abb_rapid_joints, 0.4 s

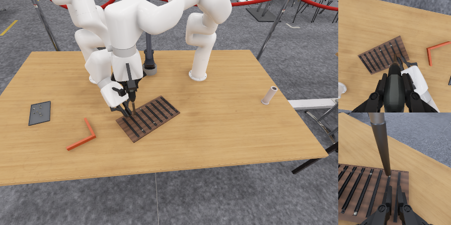R joints 8 -2 18 151 148 23 -160, 446 -128 858, 59 51 -62, 66 -75 1, 10. L joints 18 28 38 75 -17 83 65, 476 -86 1051, -1 1 -100, 17 -98 -1, 30. Camera 1005 -19 1514, -63 11 -77, 11 99 6
T_ROB_R: MoveAbsJ [7.9,-1.9,18.0,151.2,147.5,23.1,-159.5], vmax, fine, tool0;
T_ROB_R: g_MoveTo 10.2;
T_ROB_L: MoveAbsJ [17.8,27.6,38.2,75.2,-16.7,83.3,64.8], vmax, fine, tool0;
T_ROB_L: g_MoveTo 29.7;

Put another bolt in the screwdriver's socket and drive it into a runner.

T_ROB_R: MoveAbsJ [9.5,5.4,20.5,142.8,118.9,15.7,-140.2], vmax, fine, tool0;
T_ROB_R: g_MoveTo 29.1;
T_ROB_L: MoveAbsJ [5.5,11.5,39.0,99.7,-7.5,72.1,56.4], vmax, fine, tool0;
T_ROB_L: g_MoveTo 0.0;
